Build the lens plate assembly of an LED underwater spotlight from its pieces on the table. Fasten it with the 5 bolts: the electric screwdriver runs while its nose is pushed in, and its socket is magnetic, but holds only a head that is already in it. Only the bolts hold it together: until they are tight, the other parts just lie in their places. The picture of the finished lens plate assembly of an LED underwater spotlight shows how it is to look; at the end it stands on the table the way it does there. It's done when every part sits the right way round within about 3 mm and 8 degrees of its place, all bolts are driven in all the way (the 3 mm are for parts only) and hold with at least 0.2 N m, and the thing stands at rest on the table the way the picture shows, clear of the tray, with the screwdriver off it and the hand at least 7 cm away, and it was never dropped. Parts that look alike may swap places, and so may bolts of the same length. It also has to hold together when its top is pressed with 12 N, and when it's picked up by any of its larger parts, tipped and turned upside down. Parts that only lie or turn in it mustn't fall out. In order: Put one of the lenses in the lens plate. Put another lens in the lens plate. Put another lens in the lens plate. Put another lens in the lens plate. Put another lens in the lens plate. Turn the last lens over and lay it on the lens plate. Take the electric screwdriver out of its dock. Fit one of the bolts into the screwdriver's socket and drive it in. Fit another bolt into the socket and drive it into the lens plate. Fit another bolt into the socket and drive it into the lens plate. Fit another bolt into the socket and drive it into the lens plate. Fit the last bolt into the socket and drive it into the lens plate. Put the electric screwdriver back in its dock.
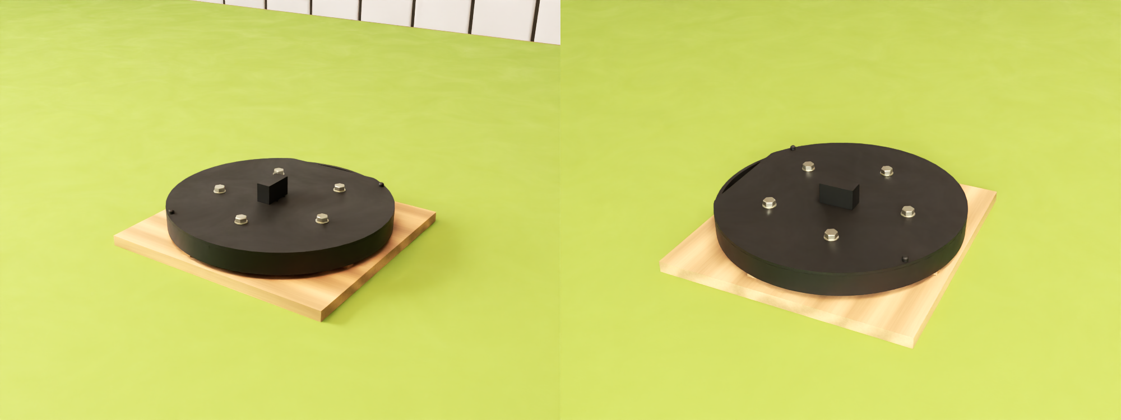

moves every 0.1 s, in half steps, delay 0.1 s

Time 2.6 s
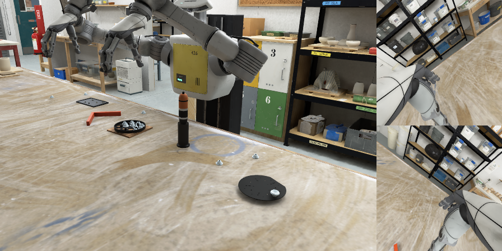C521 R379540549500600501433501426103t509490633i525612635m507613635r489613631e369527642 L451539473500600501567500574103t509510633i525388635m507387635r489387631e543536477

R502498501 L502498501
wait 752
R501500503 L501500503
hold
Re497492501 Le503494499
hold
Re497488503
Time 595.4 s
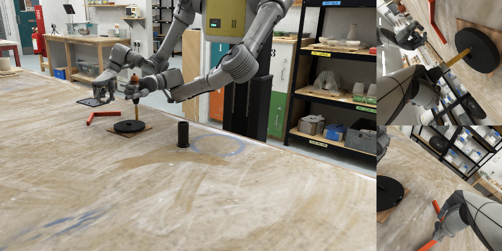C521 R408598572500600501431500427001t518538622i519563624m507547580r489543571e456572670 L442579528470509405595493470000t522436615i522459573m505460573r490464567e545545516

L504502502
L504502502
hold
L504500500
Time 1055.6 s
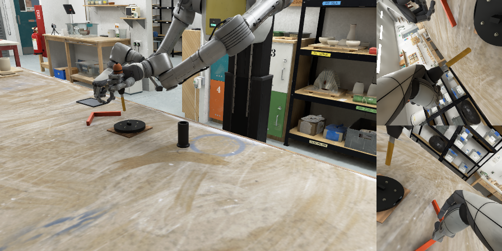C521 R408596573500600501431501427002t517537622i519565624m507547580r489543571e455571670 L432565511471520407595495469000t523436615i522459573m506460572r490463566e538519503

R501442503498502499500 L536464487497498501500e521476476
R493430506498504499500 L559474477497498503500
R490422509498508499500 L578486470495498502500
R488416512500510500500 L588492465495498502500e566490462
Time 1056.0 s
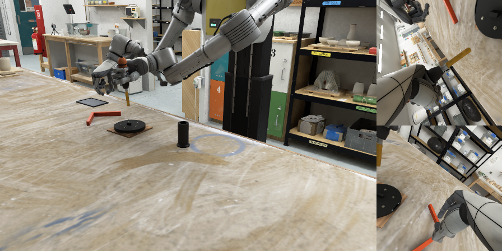C521 R407584573500600500430500429003t517537622i519565624m507547580r489543571e450568668 L441559507471518406595496470000t523436615i522459573m506460572r490463566e546515497

R491418516501512498500 L592492462495498502500
R492422518501512498500 L593492463493498501500
R494432519500512500500 L592492462493496501500e573488470
R495438522502512501500 L589492464495496502500
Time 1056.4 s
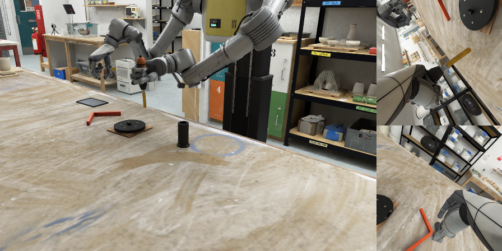C521 R405567576501600499424500435003t517537622i519565624m507547580r489543571e445565665 L459558500471514405595495470000t523436615i522459573m506460572r490463566e562513489

R495446522502512501500 L584492466495498502500m501490492e570484477
R499454519503510499500 L580494469495498502500
R499464517503508499500 L574492473495498502500e560484486
R500468515502508501500 L567492476496498500500
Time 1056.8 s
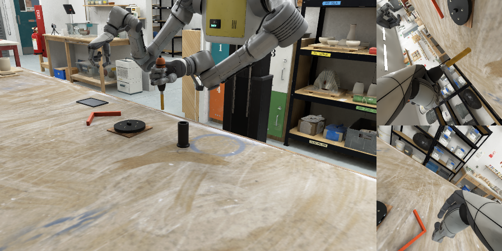C521 R404557581501600499419500441003t517537622i519565624m507547580r489543571e441563662 L476556493472509404596496472000t523436615i522459573m506460572r490463566e577509485

R501476513502506501500 L557494478496498500500
R502482512502504501500 L549494481497498501500
R501488507502504501500 L542496483497498501500m499491491e534488497
R500494504 L536496487
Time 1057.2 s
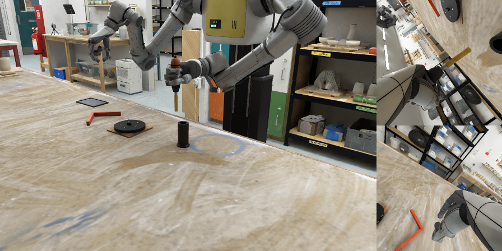C521 R404553583500600500417500445003t517537622i519565624m507547580r489543571e439561661 L487555488473507404596496472000t523436615i522459573m506460572r490463566e586507484

L527496492
L522496494500498500500m500490492
L514496497
hold
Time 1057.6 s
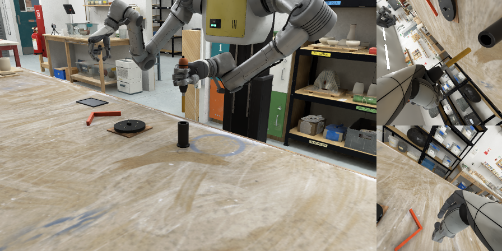C521 R404553583500600501416501445003t517537622i519565624m507547580r489543571e439561661 L493555486473505404596496473000t523436615i522459572m506460572r490463566e591505484

L502498501
L500498500500500500500
hold
hold
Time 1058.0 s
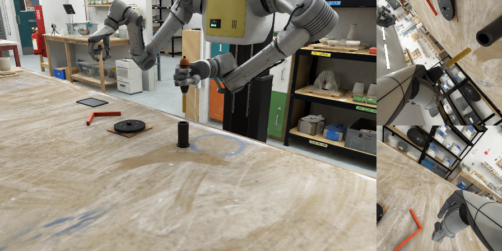C521 R404553583500600501416501445003t517537622i519565624m507547580r489543571e439561661 L493555486473505404596496473000t523436615i522459572m506460572r490463566e591505484

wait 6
L501498503
L501504503
L501512503
L499522502e488512504
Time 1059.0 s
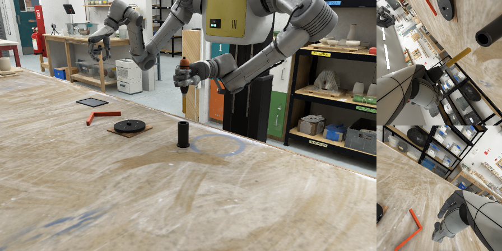C521 R404553583500600501416501445003t517537622i519565624m507547580r489543571e439561661 L493557486473505404596496473000t523436615i522459572m506460572r490463566e590507484

L497532501
L497542501
L499550502
L501554503e485532509
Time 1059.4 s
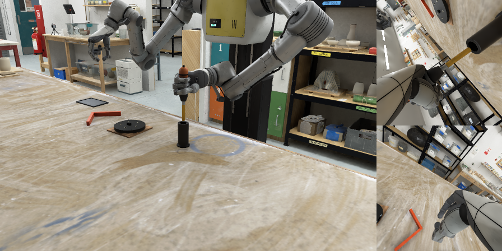C521 R404553583500600501416501445003t517537622i519565624m507547580r489543571e439561661 L492565486473505404596496473000t523436615i522459572m506460572r490463566e588512485

L501552503
L501546503
L501540503
L501536503
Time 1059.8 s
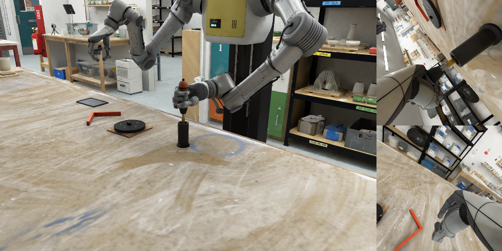C521 R404553583500600501416501445003t517537622i519565624m507547580r489543571e439561661 L492576486473505404596496473000t523436615i522459572m506460572r490463566e586519487

L501532503e488518508
L502526501
L502520501
L504516502
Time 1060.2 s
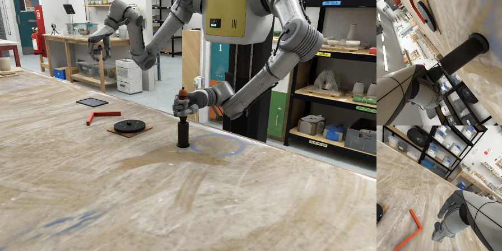C521 R404553583500600501416501445003t517537622i519565624m507547580r489543571e439561661 L492582486473505404596496473000t523436615i522459572m506460572r490463566e585522489

L501510503
L501504503
Li500491488m500490493
hold
hold
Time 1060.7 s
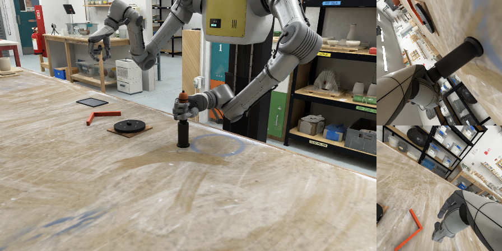C521 R404553583500600501416501445003t517537622i519565624m507547580r489543571e439561661 L492584486473505404596496473000t523436615i521459573m506460572r490463566e585524489

Lm500490492
L502498501500500500500t501496498i501499500m500499499r500498499
Lt499504505i500505515m500500507r500498500
Lt495522516i501491546m499493532r499501514
L501496503t491547520i503456562m500467553r498481549
Lt490552512i504429551m501436552r496443562
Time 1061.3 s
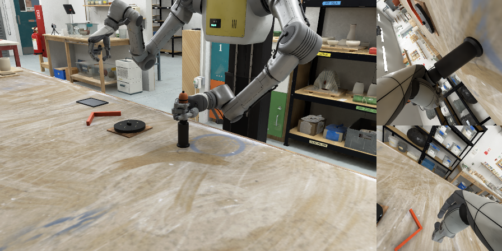C521 R404553583500600501416501445003t517537622i519565624m507547580r489543571e439561661 L492584486473505404596496473000t518456629i522461599m505459594r489465576e584524489

L502498501t493544501i504441518m501444529r500430547
Lt496528496i500468498m500460507r501448515
Lt498515497m500481500
Lt499507498i499495499m500490500r500488498
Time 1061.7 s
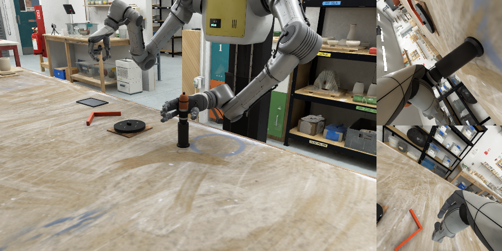C521 R404553583500600501416501445003t517537622i519565624m507547580r489543571e439561661 L492584486473505404596496473096t509505634i525391636m506394635r489397633e585523489

Lr500491499
L502498505
L504498512
L506498522
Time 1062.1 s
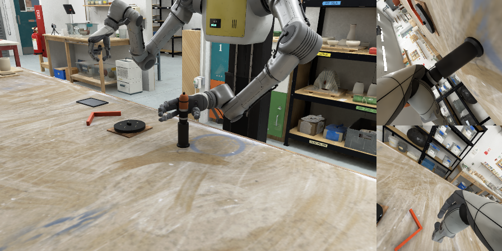C521 R404553583500600501416501445003t517537622i519565624m507547580r489543571e439561661 L492584487473505404596496473103t509510633i525388635m506388635r489387632e585524489

L508496532e494508504
L513494542
L515492547
L516494550i500499500
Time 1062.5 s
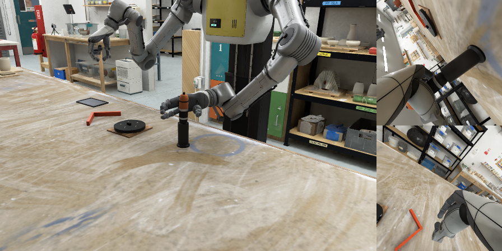C521 R404553583500600501416501445003t517537622i519565624m507547580r489543571e439561661 L494583493473505404596496473103t509510633i525388635m506388635r489387632e585526491

L516494550e494518508
L516496546
L515496541
L512494538
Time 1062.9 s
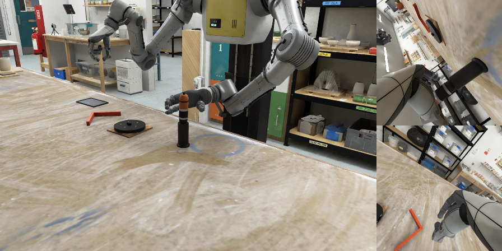C521 R404553583500600501416501445003t517537622i519565624m507547580r489543571e439561661 L497583503473505404596495473103t509510633i525387635m506388635r489387632e584530492

L509494534
L508494527
L507494525e491508505
L507496520
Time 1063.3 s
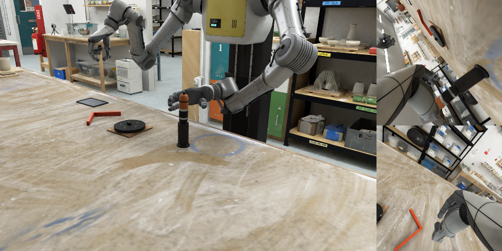C521 R404553583500600501416501445003t517537622i519565624m507547580r489543571e439561661 L499582510473505404596496473103t509510633i525387635m506388635r489387632e584533494

L506498518
L504498512
hold
L502498501
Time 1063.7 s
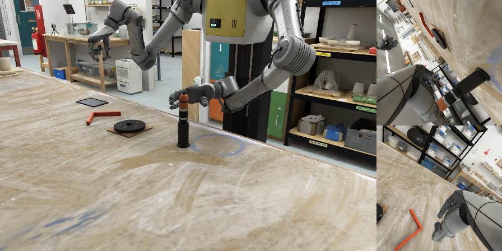C521 R404553583500600501416501445003t517537622i519565624m507547580r489543571e439561661 L499581513473505404596496473103t509510633i525387635m506388635r489387632e583534495

hold
hold
hold
hold
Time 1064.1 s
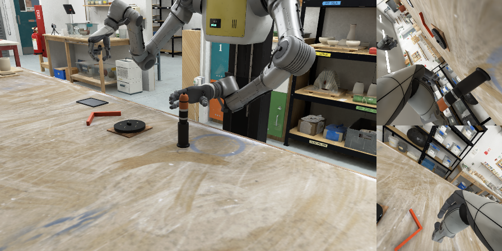C521 R404553583500600501416501445003t517537622i519565624m507547580r489543571e439561661 L499581513473505404596496473103t509510633i525387635m506388635r489387632e583534495

hold
hold
hold
hold
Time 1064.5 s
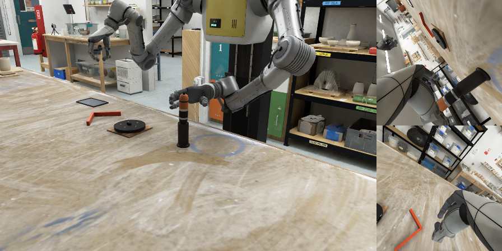C521 R404553583500600501416501445003t517537622i519565624m507547580r489543571e439561661 L499581513473505404596496473103t509510633i525387635m506388635r489387632e583534495

done
